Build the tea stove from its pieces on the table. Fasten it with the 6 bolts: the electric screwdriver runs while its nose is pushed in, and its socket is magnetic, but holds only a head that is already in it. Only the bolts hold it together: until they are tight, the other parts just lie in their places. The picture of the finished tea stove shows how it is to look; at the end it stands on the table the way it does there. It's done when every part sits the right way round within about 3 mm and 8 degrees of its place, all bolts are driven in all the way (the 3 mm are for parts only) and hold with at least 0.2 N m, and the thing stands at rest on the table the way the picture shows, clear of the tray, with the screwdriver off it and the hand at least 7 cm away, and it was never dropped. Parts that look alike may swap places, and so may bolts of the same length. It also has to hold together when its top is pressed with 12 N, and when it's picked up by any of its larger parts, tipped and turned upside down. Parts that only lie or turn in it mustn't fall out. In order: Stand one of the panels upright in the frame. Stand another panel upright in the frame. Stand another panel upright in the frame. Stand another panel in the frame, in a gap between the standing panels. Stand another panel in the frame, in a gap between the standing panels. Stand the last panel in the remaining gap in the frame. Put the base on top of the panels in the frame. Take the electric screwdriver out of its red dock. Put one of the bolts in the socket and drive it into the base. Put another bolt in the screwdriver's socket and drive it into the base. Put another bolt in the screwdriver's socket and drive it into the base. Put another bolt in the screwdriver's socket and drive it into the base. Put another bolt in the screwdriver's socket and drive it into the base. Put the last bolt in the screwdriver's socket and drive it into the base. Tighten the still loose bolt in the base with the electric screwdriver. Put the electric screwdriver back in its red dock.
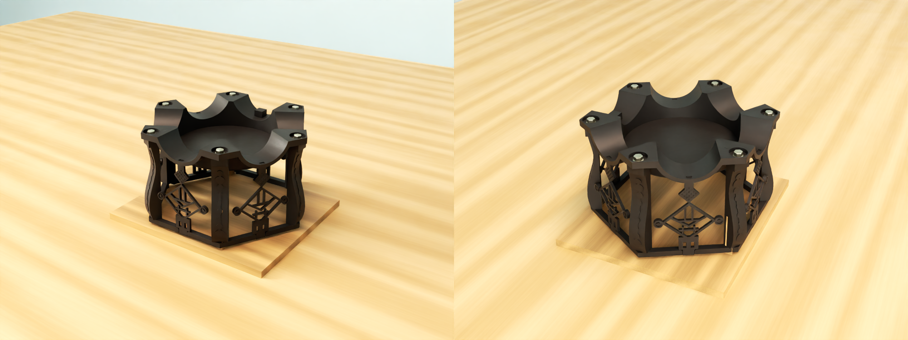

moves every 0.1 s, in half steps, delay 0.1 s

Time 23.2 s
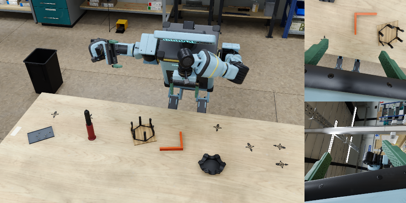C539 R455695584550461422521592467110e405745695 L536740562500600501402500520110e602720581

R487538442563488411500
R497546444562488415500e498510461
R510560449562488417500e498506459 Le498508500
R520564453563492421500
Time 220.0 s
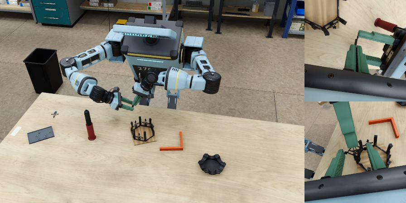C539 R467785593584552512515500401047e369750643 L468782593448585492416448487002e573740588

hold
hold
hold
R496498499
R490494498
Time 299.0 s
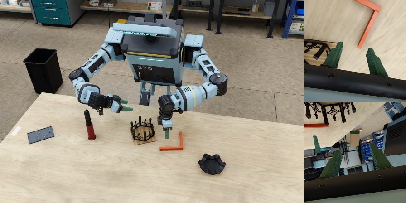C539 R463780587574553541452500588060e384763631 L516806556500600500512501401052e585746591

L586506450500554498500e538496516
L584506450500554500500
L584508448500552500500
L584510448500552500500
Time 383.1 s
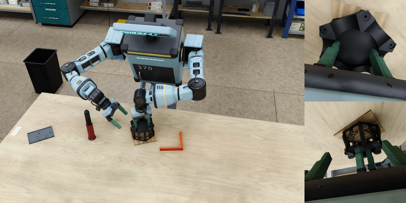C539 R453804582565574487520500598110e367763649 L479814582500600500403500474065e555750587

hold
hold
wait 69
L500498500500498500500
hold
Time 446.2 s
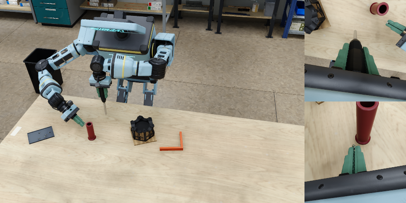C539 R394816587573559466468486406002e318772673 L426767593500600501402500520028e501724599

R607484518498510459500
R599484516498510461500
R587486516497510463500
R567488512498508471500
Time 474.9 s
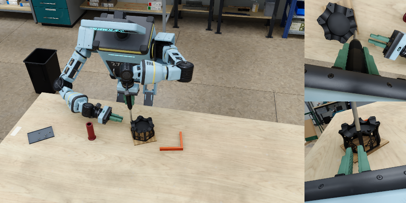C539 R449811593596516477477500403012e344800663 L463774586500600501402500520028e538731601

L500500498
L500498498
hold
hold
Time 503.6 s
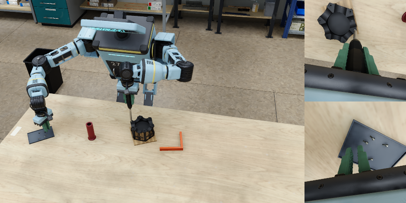C539 R335825586500600500460500409012e320757660 L463773586500600501402500520028e538730601

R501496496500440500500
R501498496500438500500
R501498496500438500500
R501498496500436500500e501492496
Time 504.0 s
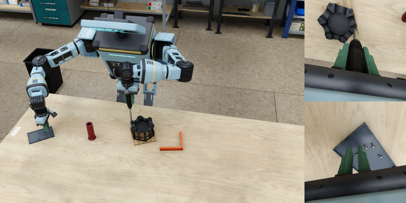C539 R335825585500600500504500400012e321757660 L463773586500600501402500520028e538730601

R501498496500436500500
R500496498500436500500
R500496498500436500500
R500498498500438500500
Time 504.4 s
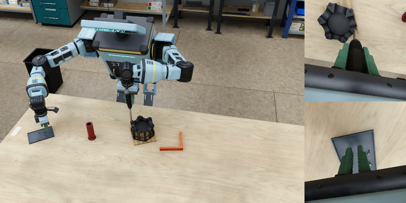C539 R335824584500600500550500414012e321756659 L463773586500600501402500520028e537731601

R500498498500438500500
R501496496500436500500e503492496
R501496496500436500500
R501498496500436500500
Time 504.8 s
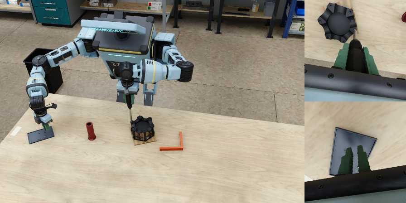C539 R335824584500600500581500442012e321756658 L463773586500600501402500520028e537730601

R500500498500436500500
R501496496500436500500
R500496498500438500500
R500496498500436500500e501492496
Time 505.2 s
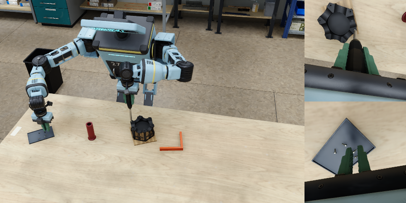C539 R335823583500600500600500493012e322755658 L463773586500600501402500520028e538730601

R500496498500436500500
R502494498500438500500
R500496498500436500500
R498496498500436500500
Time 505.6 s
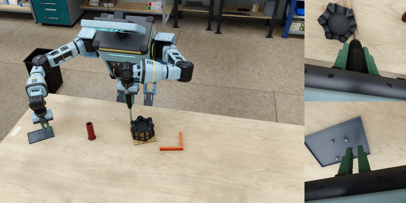C539 R335822582501600500592500540012e322754657 L463773586500600501402500520028e538730601

R498496498500436500500
R499496496500436500500e501492496
R501498496500438500500
R501498496500438500500
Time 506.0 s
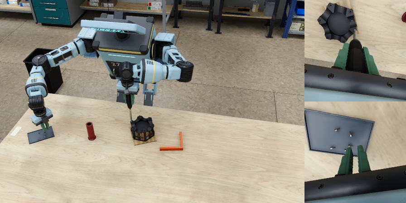C539 R335821581500600500562499578012e322754657 L463773586500600501402500520028e538731601

R501498496500436500500
R501498496500436500500
R501496496500436500500e502494498
R500498498500436500500
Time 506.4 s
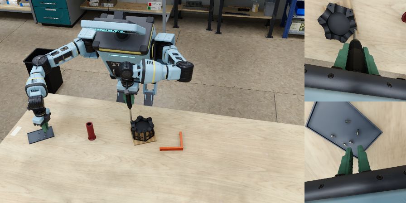C539 R335821581501600500518499598012e323754656 L463773586500600501402500520028e537731601

R500500498500438500500
R500508498500442500500
R500516498498450500500
R500522500500462500500
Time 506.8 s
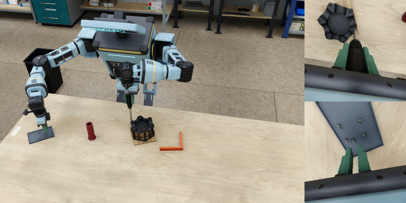C539 R335822580500600501473500596012e323754655 L463773586500600501402500520028e537731601

R500522500500476500500
R500514498500486500500
R498506500
hold
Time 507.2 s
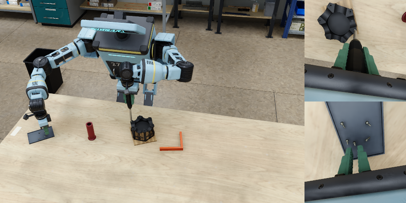C539 R336825580500600501457500590012e324756655 L463773586500600501402500520028e537731601

hold
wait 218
R502502500
R502506500e502496498
R502512500500502500500
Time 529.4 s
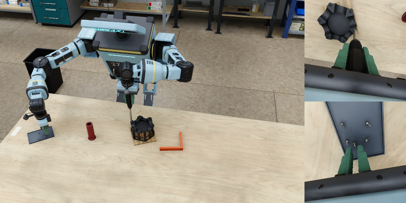C539 R336826580500600501457500590012e324756655 L463773586500600501402500520028e537731601

R502516502
R501520504500502500500
R500512500
R500508500
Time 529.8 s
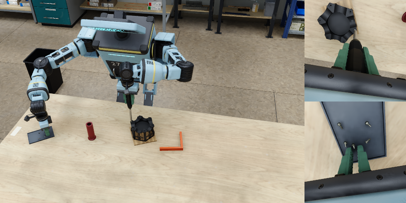C539 R336829580500600501459500591012e324757655 L463773586500600501402500520028e538730601

R502504500
hold
hold
R500502500500500500488
hold
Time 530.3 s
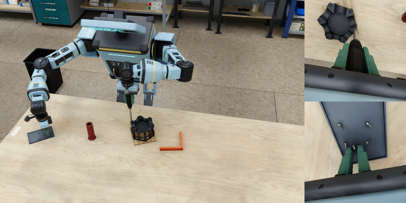C539 R336830580500600500459500591012e324757655 L463773586500600501402500520028e538730601

hold
hold
hold
hold
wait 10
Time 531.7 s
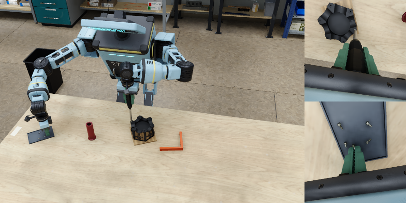C539 R336830580500600500459500591002e324757655 L463773586500600501402500520028e538730601

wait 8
R502496502 L500494502
R504488503498498500500 L497488504
R516476503495490497500 L489482514
R532470504491482492500 L480480529
R555476509484470489500 L466482546
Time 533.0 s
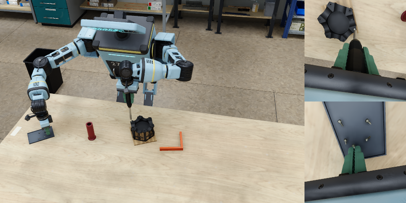C539 R338827581501600498456502590002e323756656 L462771587500600501402499520028e537729601

R579486514477460483500 L458488557
R592492519473452480500e476502536 L456492556500500498500
R596492522471450480500 L459492549e462482496
R598490522471450482500e484510529 L470494537
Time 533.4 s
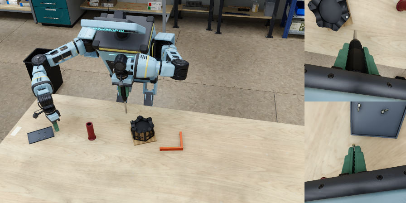C539 R353824583514598485434521572002e318756663 L454768598501600501402500520028e529727600

R600488522469450481500 L481496523
R600486519464452485500 L492496511
R600494520462454488500
R600490519457456491500
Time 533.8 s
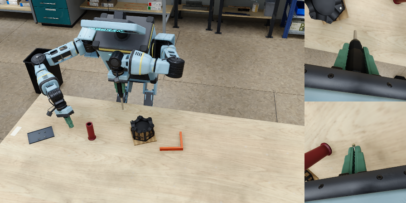C539 R375821588534589471417543535002e316759668 L449767604501600501402501520028e525724599

R600492520456458493500e503518507
R600492522455460493500 Le500504498
R598490522455460493500
R600490522452462494500
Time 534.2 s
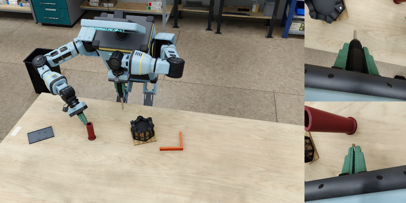C539 R397819592550575457415552491002e317763670 L449767604501600501402501520028e525724599

R600490522452466496500
R600486522447470497500
R598484522445474501500
R594484521445476501500
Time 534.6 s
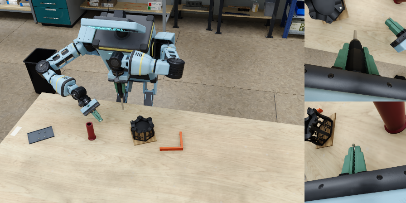C539 R419816596565556448424542451002e321773668 L449767604501600501402501520028e525724599

R592484519443478501500e544588503
R586484518447480501500
R578482518453482501500
R557482512465488501500
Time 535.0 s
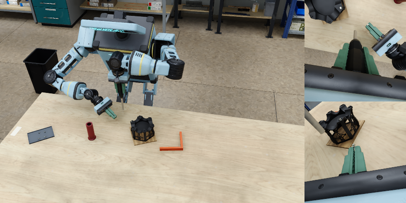C539 R440813601573534441434515426002e331791668 L450768604501600501402501520028e525726599

R537494510479492502500
R517498506490496500500
hold
hold
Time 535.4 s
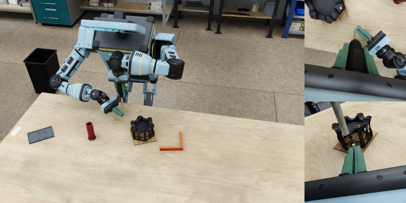C539 R449811603577523441439500421002e336797668 L449767604501600501402501520028e525725599

L500498500
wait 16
L498500500
L498506498
L496514497
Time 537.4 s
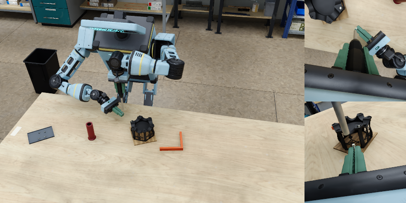C539 R449811603577523441439500421002e336797669 L449768604501600501402501520028e525725599

L495520497e498504500
Re502502502 L495522497
R500498500 L497518495
R500496498 L496512497
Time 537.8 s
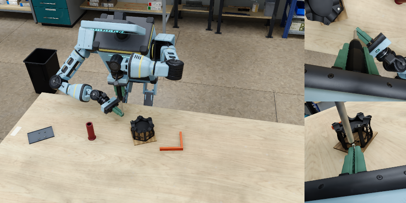C539 R449810603577523441439500421002e336798669 L448772603501600501402501520028e524726599

L500514500500500500500
L500504500
L500504502
L498504500500474500500
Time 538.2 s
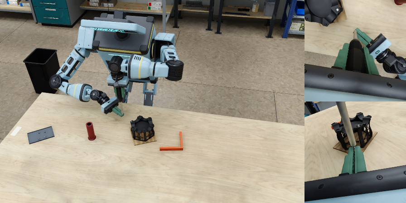C539 R449811603577524441439500421002e337797669 L448774603501600501402500520028e524727599

L498504498500428500500
L500504498500396500500
L502504498500386500500
L504502501500410502500
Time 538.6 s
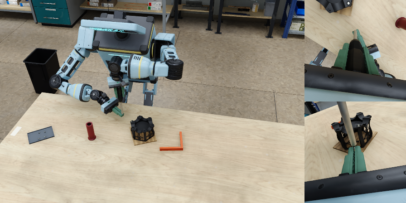C539 R449811603577524441439500421002e337797669 L448774602501600501407501465028e524726599

L504502503500454502500
L501502504500514500500
L499504504500572498500
L500504502500604498500e495514497
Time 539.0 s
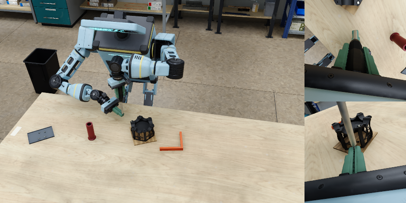C539 R449811603577524441439500421002e337797669 L448774603500600501413501451028e525725599

Re500502502 L498502500500614500500
L498502500500616500500
L498500498500616500500
L500506498502614500500
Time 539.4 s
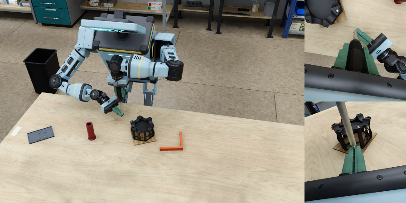C539 R449811603577524441439500421001e336797668 L448774603501600500406501534028e524727598

L500504498500614502500
L502502498500590502500
L500502500500544502500e502502500
L498502502498484500500
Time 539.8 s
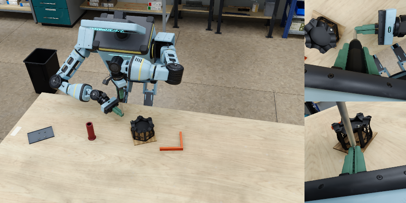C539 R449811603577523441439500421001e337797669 L448774602500600501452499588028e524732598

L498502502498428500500
L498502500500396502500
L498500498500386502500e504484503
L498502500498410502500
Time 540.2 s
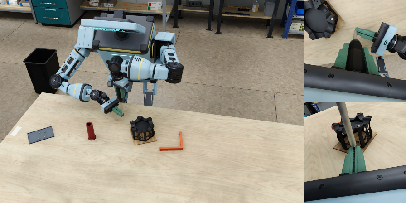C539 R449811603577523441439500421001e337797669 L448774602501600501413500548028e524730598

L500502500498456502500
hold
hold
hold
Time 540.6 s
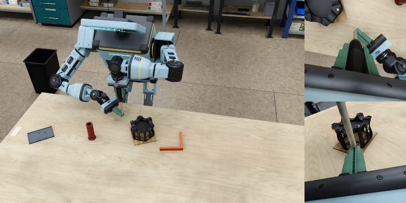C539 R449811603577523441439500421002e337797669 L448774602501600501402500520028e524728598

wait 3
L498500500
L500496500
L500490500
L498480500
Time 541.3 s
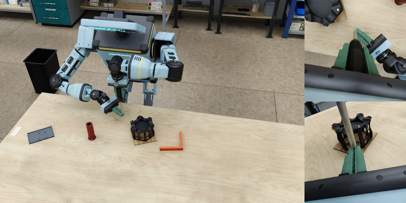C539 R449810603577523441439500421002e337797669 L448774603501600501402501520028e524728598

L496472499
L496472499
L498476500
L500484500
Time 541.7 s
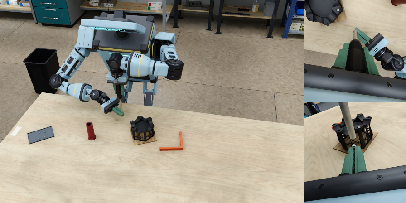C539 R449811603577523441439500421002e337797669 L448769602500600500402500520028e524726599

L502490500
hold
hold
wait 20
R500502500501500504500
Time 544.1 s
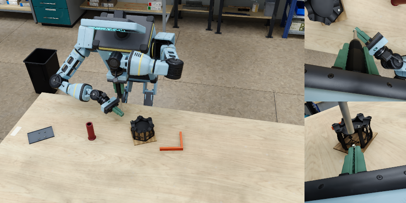C539 R449811603577523441439500421002e337797669 L448767602500600500402500520028e524725599

R500502502504500509500
R500502502507500514500
R499502504509500516500
R500502502509500514500
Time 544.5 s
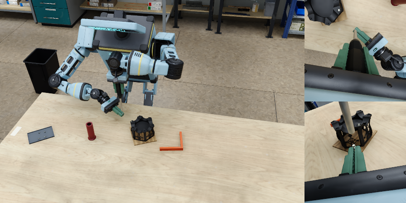C539 R449811603576529442439499421002e336793666 L448767602500600500402500520028e524725599

R500500502506500509500 L500498500
hold
hold
hold
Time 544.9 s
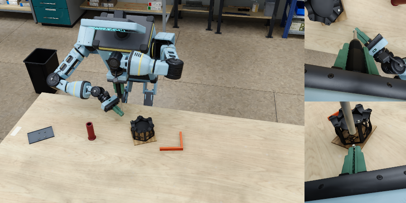C539 R449811603573537443439498421002e336789661 L448767602500600500402500520028e524725599

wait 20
L502502500
L502506502
L503516505
L503526505
